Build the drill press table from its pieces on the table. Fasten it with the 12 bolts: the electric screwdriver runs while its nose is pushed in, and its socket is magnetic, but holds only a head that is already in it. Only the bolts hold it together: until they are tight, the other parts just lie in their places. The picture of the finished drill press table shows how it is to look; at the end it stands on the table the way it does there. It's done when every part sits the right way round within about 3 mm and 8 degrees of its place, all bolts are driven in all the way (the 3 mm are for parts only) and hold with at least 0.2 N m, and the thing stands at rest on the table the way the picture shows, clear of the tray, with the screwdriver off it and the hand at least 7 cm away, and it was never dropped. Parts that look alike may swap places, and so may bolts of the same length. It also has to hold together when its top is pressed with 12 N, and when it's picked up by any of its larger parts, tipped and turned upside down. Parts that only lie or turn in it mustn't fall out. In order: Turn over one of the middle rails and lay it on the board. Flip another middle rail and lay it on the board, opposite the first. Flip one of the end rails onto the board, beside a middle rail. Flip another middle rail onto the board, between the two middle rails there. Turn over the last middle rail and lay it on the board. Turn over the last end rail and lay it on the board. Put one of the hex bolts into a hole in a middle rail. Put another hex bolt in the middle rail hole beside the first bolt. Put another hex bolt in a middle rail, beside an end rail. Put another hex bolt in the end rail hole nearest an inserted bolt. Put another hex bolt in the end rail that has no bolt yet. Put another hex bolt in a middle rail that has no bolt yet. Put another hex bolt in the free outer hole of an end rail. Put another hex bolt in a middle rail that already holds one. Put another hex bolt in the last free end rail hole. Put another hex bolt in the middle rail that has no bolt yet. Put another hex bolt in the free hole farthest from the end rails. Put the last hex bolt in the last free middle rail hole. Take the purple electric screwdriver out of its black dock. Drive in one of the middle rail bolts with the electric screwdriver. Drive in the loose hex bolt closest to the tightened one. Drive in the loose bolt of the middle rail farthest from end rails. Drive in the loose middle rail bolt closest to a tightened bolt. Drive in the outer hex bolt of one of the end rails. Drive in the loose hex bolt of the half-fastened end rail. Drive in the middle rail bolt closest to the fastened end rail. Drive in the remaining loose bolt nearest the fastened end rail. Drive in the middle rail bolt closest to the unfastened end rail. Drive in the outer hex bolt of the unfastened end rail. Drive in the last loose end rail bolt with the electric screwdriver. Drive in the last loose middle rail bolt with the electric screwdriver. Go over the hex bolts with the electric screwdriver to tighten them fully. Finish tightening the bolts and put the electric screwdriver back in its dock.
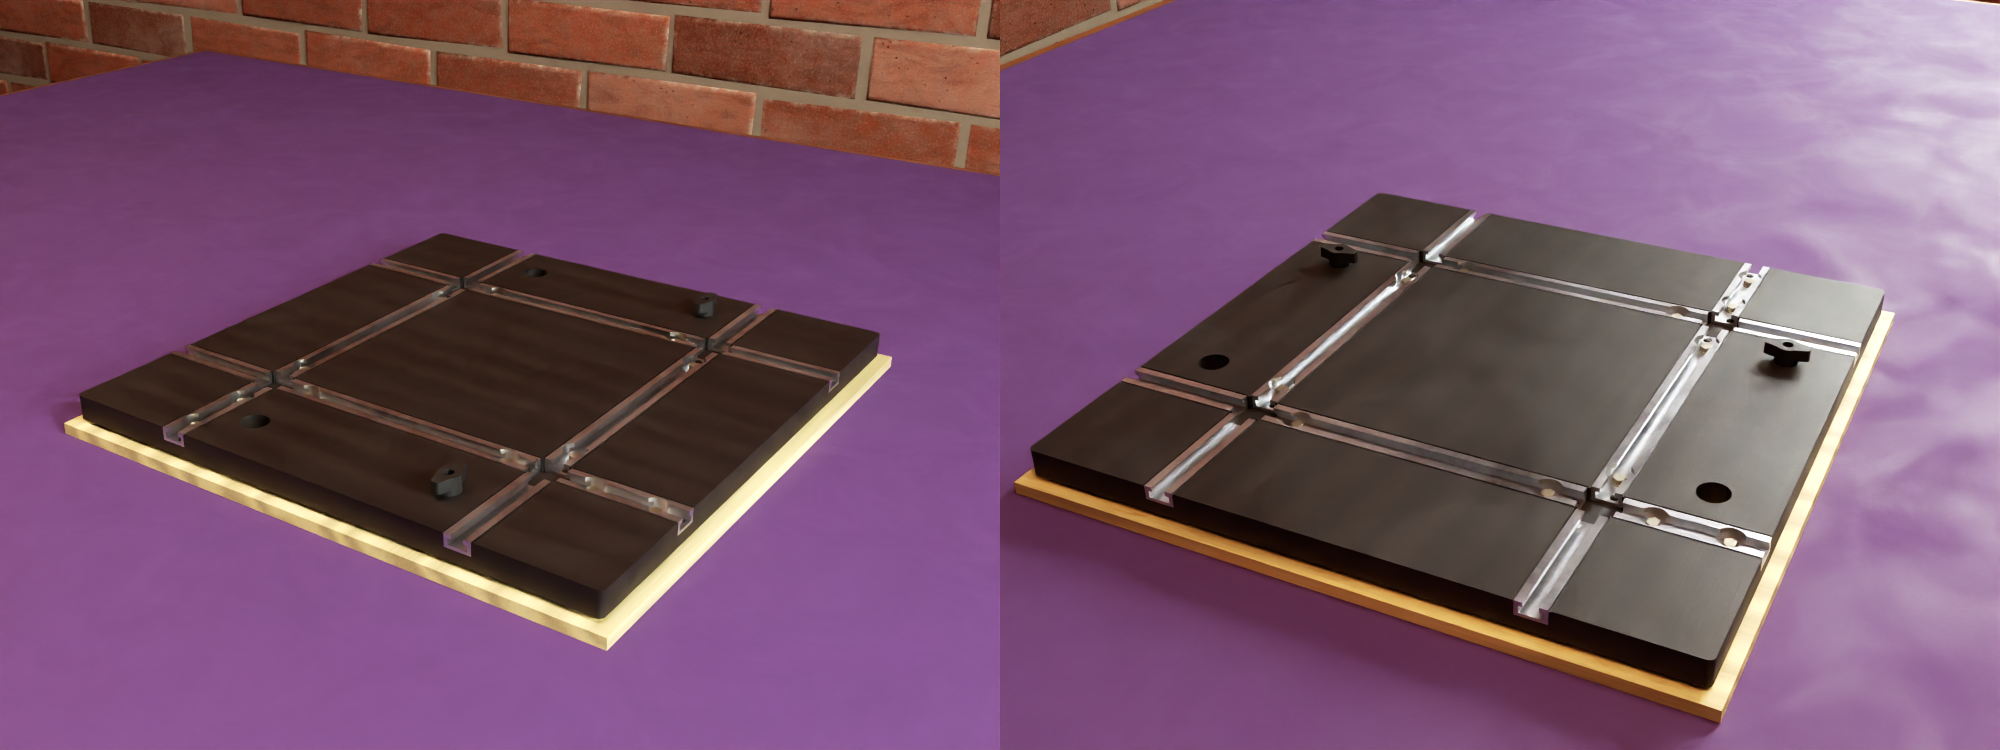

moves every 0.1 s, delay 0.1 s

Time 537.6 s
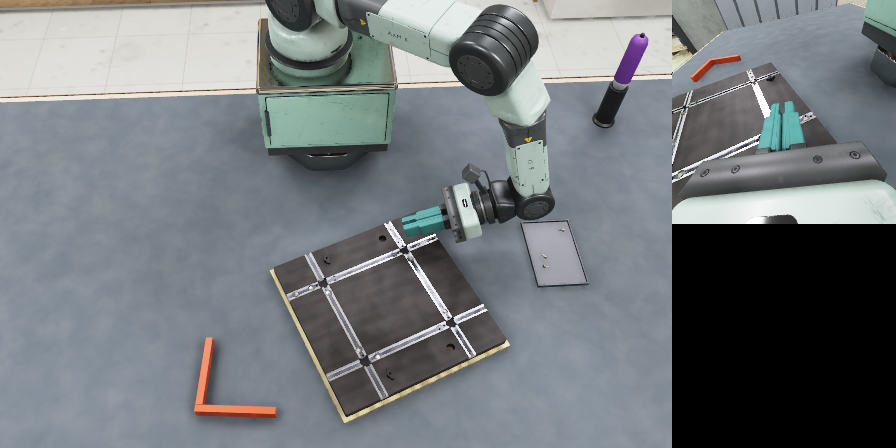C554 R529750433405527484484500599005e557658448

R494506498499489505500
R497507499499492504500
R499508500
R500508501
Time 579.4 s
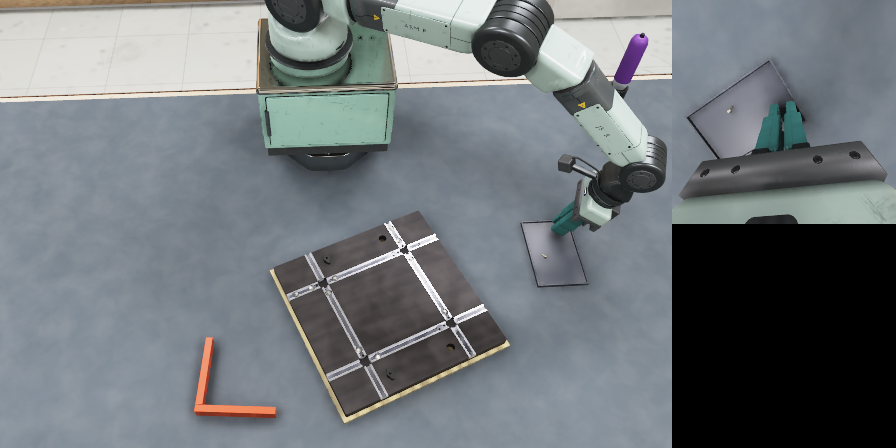C554 R607763443467594511532500595009e565659459

hold
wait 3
R500500500500500500503
R500500500500500500503
R500500500500500500503
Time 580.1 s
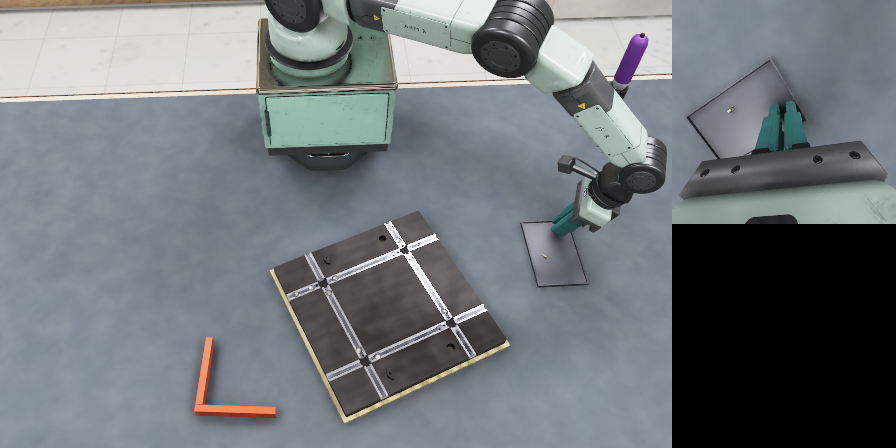C554 R607763443467594511532500595012e565659459

R500500500500500500495
hold
hold
R500500500500500500497
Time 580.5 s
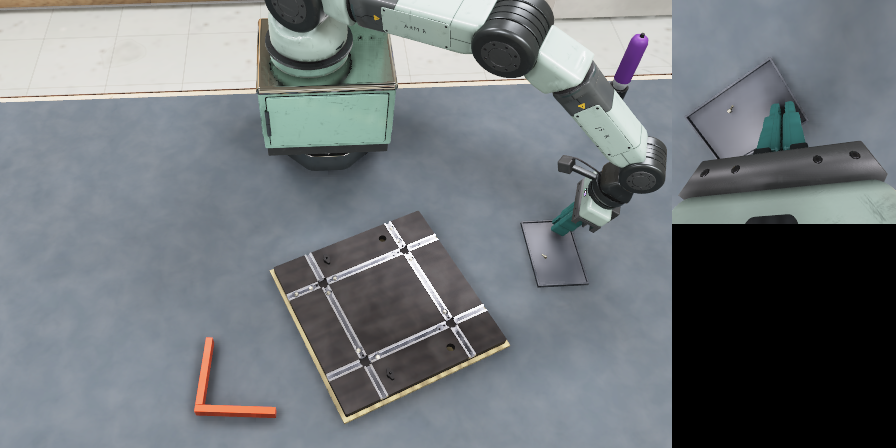C554 R607763443467594511532500595006e565659459

hold
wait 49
R500498500
R500496500
R500494500500498500500
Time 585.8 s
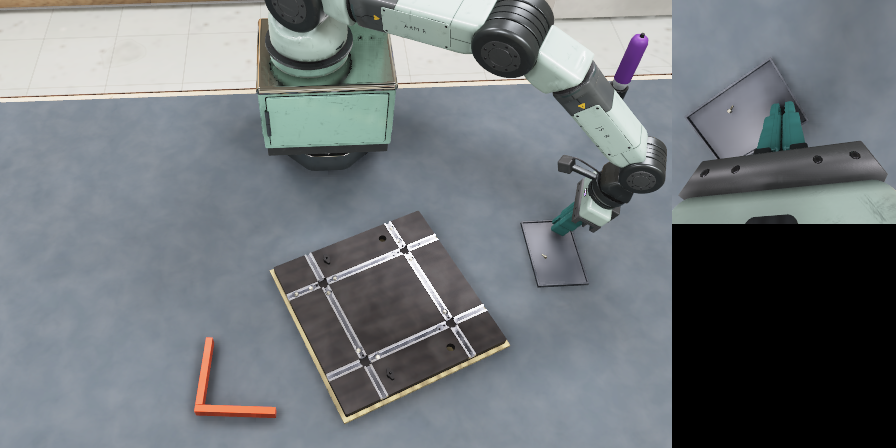C554 R607763443467594511532500595006e565659459

R500492500500495500500
R499493499500490500500
R498496498500485500500
R498498498500483500500
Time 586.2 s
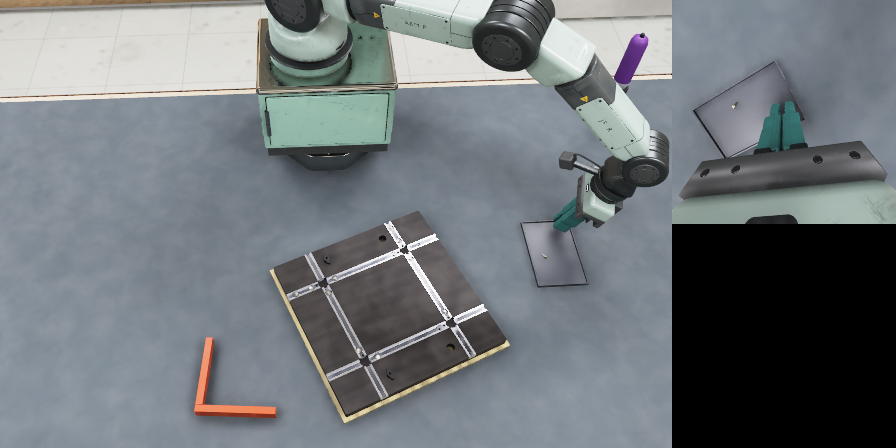C554 R607760443466594508521500598006e565656460

R498499498500482500500
R498499498500482500500
R499499497500482500500
R499499497499482500500
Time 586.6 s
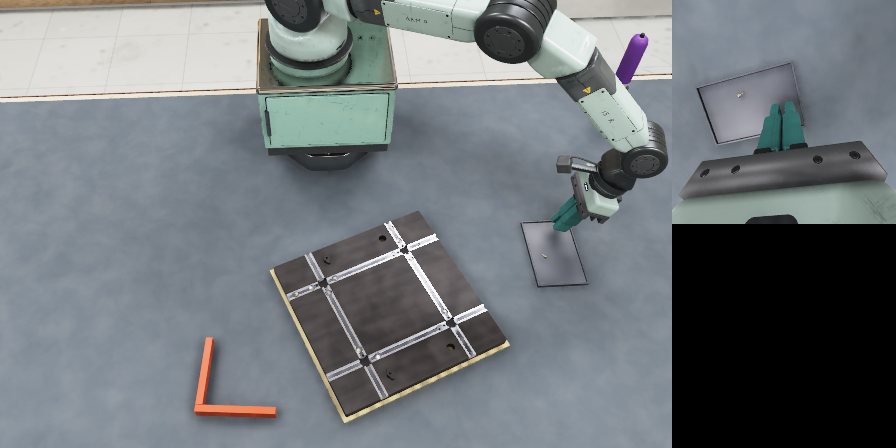C554 R606759442466594500498499600006e565654461

R498500498499482500500
R498500498500482500500
R498500497500482500500
R499500497500482500500
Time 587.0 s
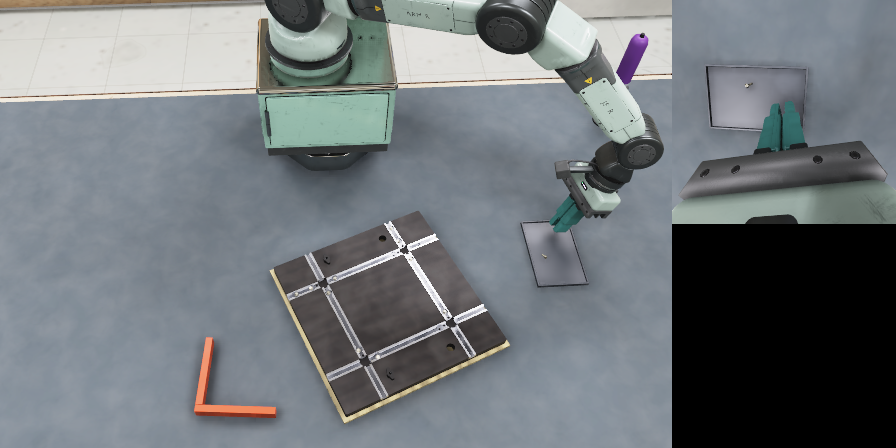C554 R605759440467594489467500594006e565650463

R499501498500482500500
R500502498500483500500
R500502498500484500500
R500504498500487500500
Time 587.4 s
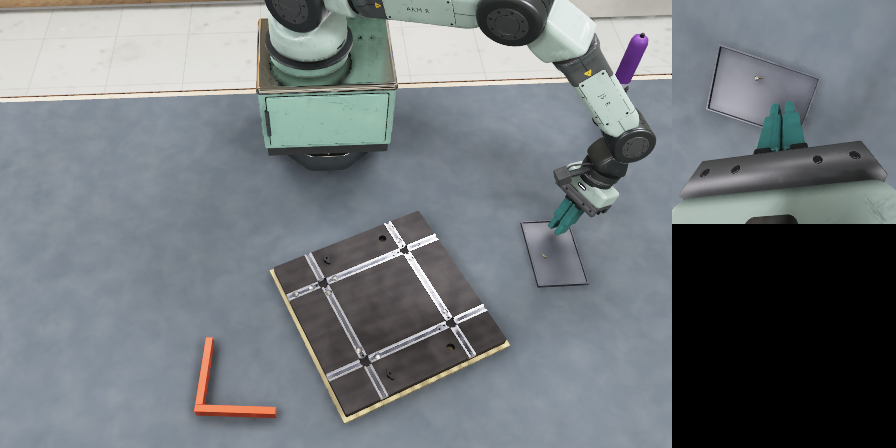C554 R605760440471594481445500584006e565648464

R500506499500491500500
R499507500500496500500
R500506500
R500504500
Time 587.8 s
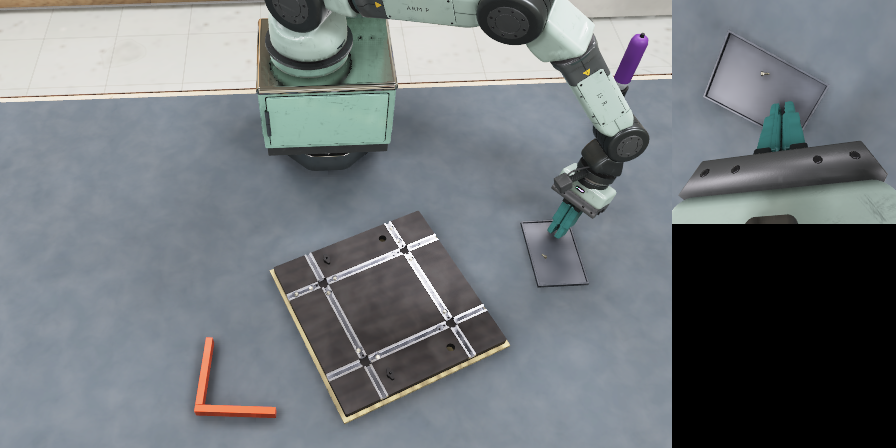C554 R605762439474594478434500575006e565648464

hold
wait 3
R500500500500500500504
hold
hold
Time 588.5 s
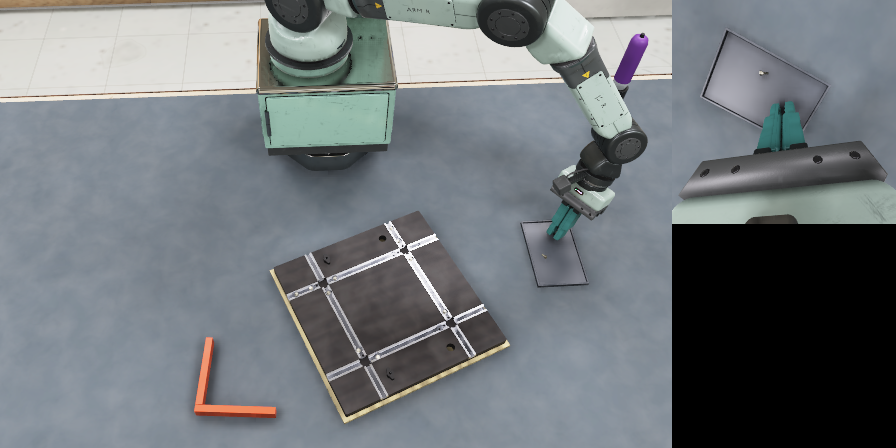C554 R605763439474594478434500575006e565649464

hold
hold
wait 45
R500498500
R500493500
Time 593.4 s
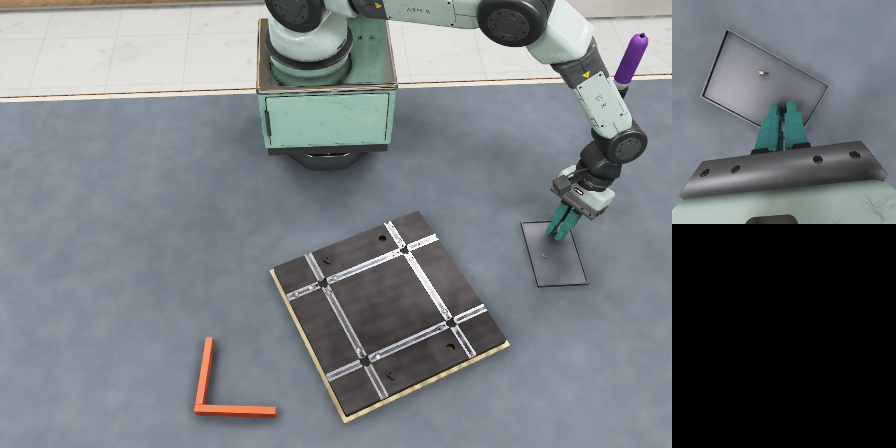C554 R605763439474594478434500575010e565648464

R501487500499500502510
R501480500496500505500
R501478501493500508500
R500482501490500511500
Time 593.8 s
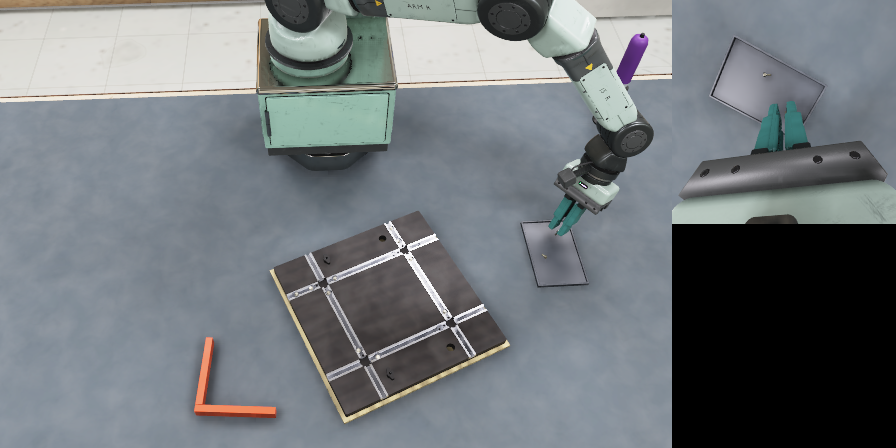C554 R605756439469591474434499575018e566646468

R501487500489500513500
R501491501488500514500
R501494501487500514500
R501498501487500514500
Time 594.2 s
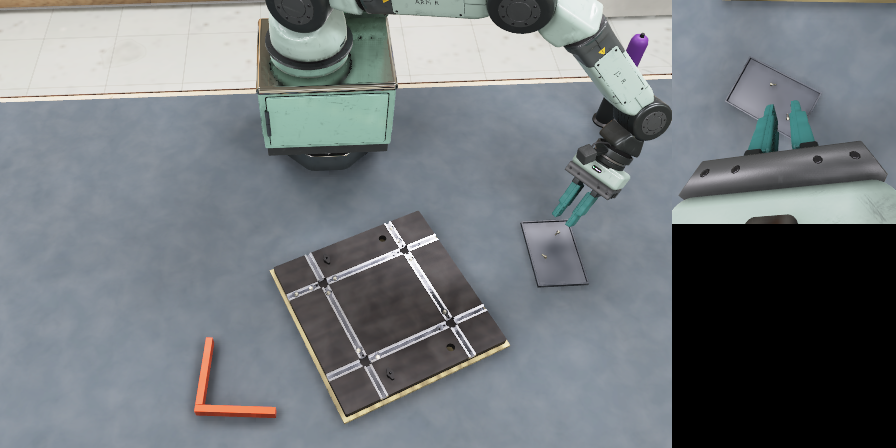C554 R606751440453578459434499575020e572655477

R501501501488500513500
R501504502488500513500
R501508501490500512500
R500514500492500510500
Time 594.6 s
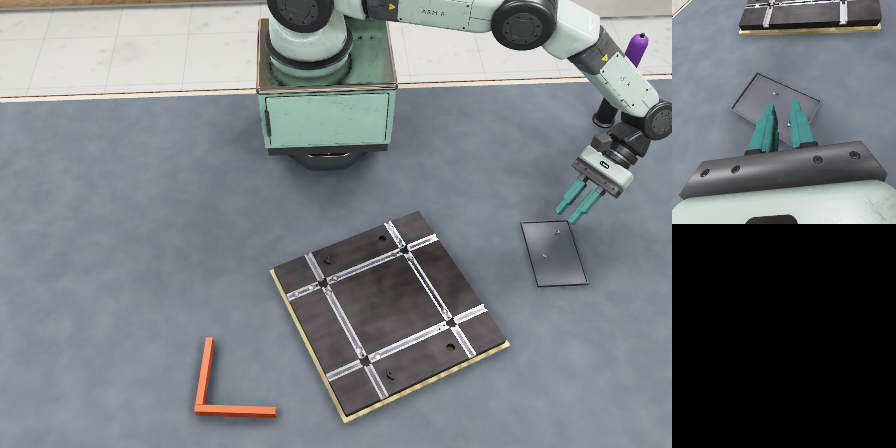C554 R606751440439559447435500576020e576674485

R500516500494500507500
R500514501
R500509500
R500504499
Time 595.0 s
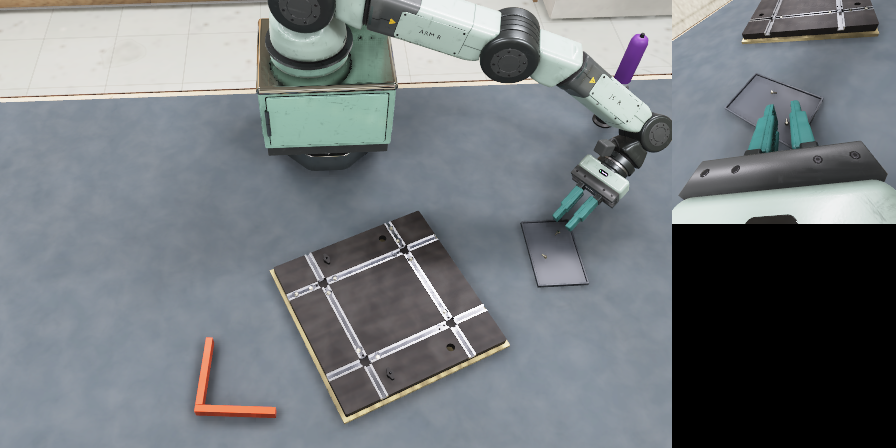C554 R606757441434550444435500576020e574690487

hold
hold
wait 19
R500500500500500500490
R499501500
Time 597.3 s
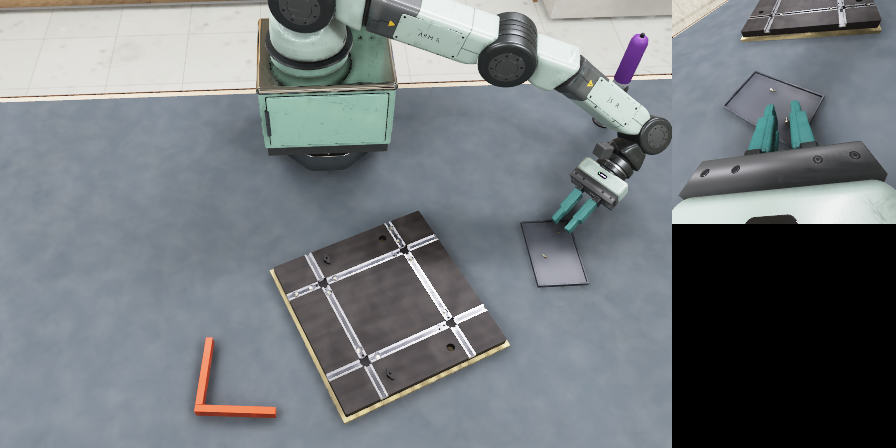C554 R606758440434550444435500576020e574690487

R499503500
R500504499
R500505499
R500505500
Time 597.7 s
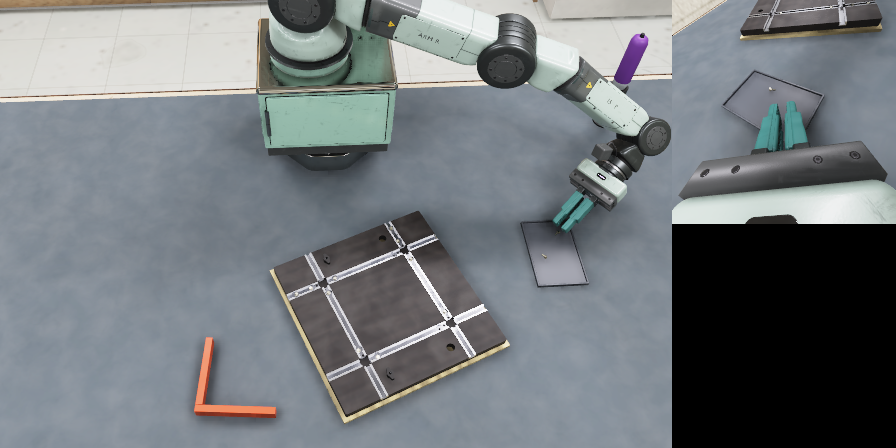C554 R606759440434550444435500576010e573692487

R500505501
R500504500
R500502500
R500501500
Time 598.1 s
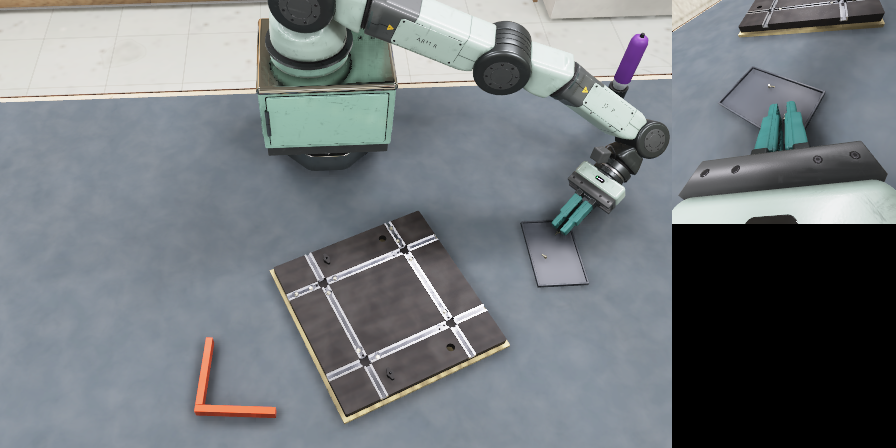C554 R606761440434550444435500576010e573696488

R500501500
R500501500
hold
hold
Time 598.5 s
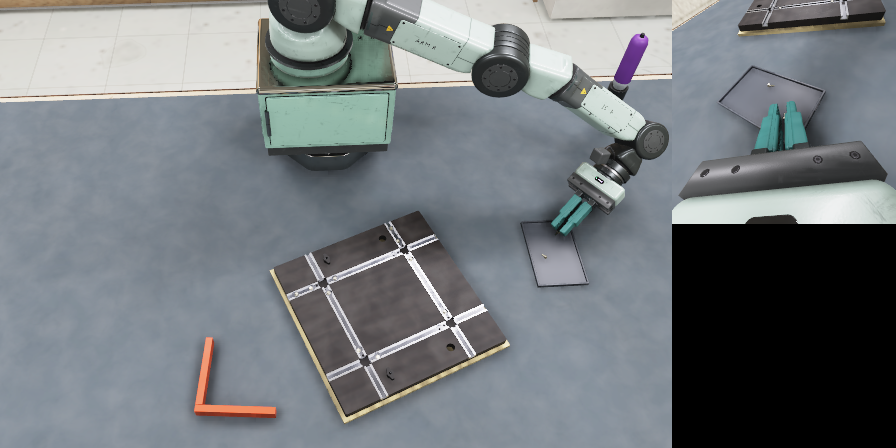C554 R606761440434550444435500576010e572697488

hold
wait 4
R500500500500500501497
hold
hold
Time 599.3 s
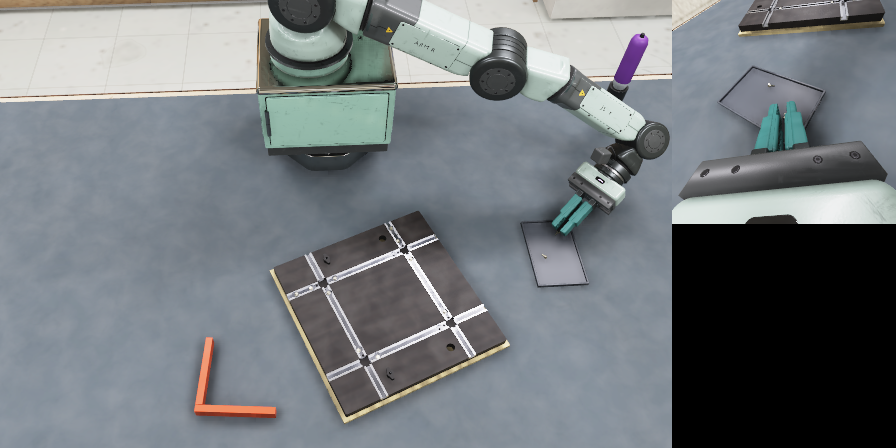C554 R606761440434550444435499576006e571700488

R500500500500500500497
R500500500
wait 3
R500500500500500500509
hold
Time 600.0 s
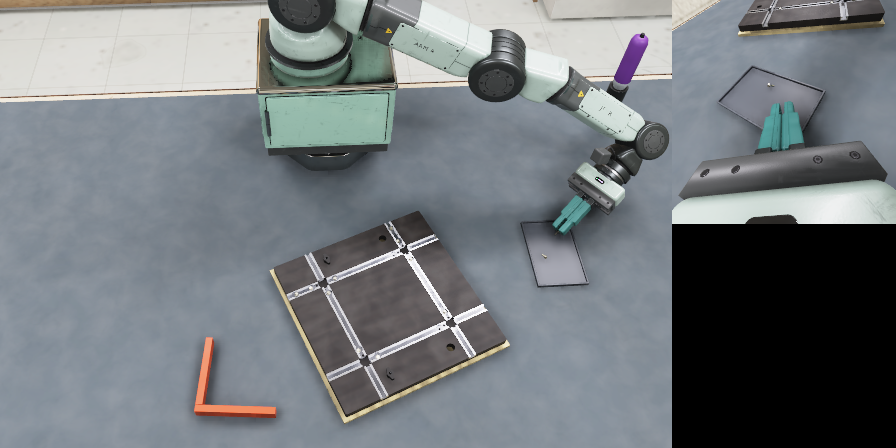C554 R606761440434550444435499576004e571700488

hold
hold
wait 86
R500499500
R501494500
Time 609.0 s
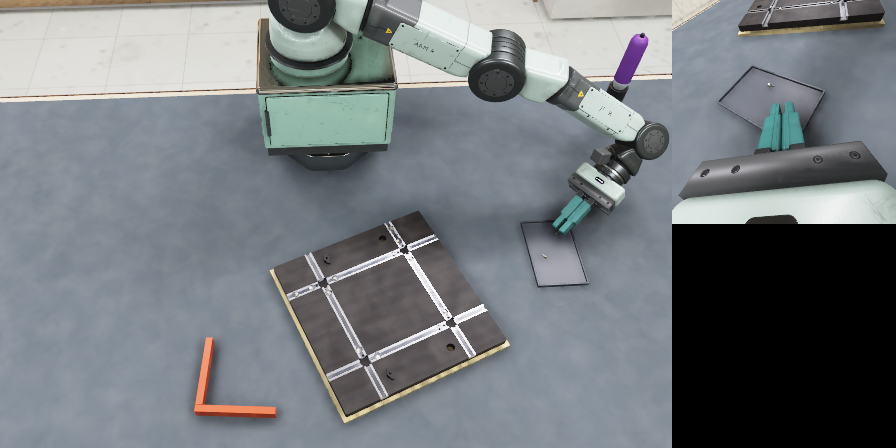C554 R606761440434550444435499576005e572699488

R502489497501499498500
R505486490503498495500
R508485482506496493500
R509487471509494491500
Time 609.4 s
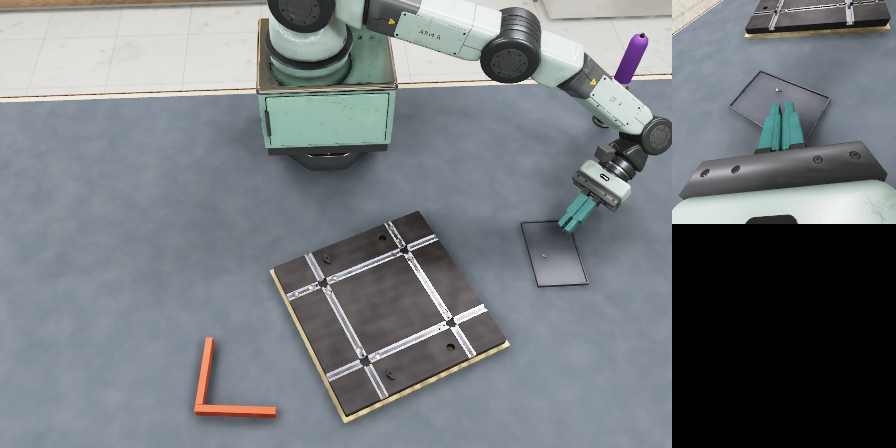C554 R608756436439556444432500573005e575682484

R505489462510493490500
R495492461511493490500
R484493462511493490500
R473493466510493490500
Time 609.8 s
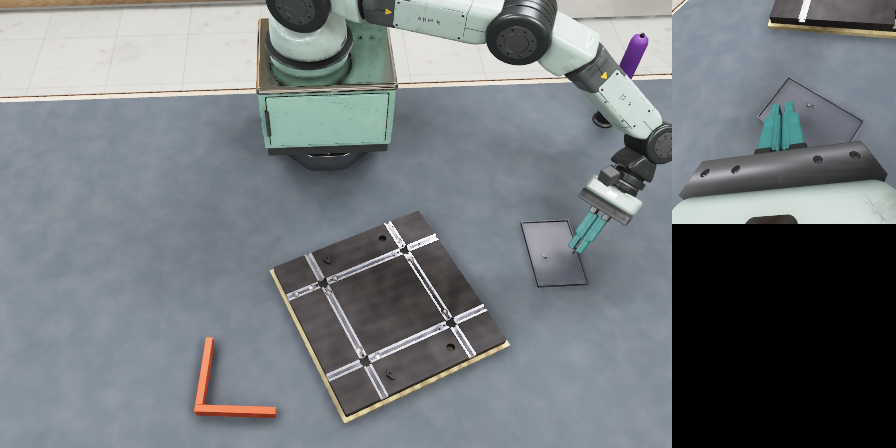C554 R606752419455573449425499566005e571660471

R465494472510493491500e474448467
R459496475510494493500
R456499478509495494500
R456499481509495494500
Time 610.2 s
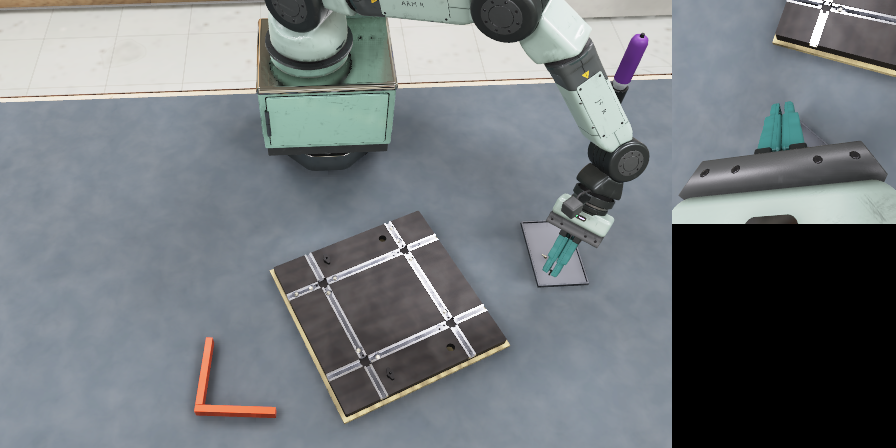C554 R589750408468584456419500558005e559640458

R454498481510494493500
R455497483510494493500
R456498484510494494500
R456500484511494494500
